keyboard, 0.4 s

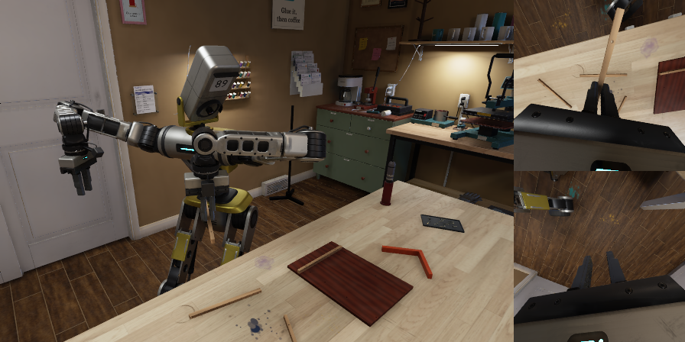R -547 422 925, 0 100 0, -11 0 -99, 27. L -130 424 762, 0 100 0, 97 0 24, 7. Base. Camera 679, 0 36 93, 100 0 0

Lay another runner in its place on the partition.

L> d9 f2 q2 x7
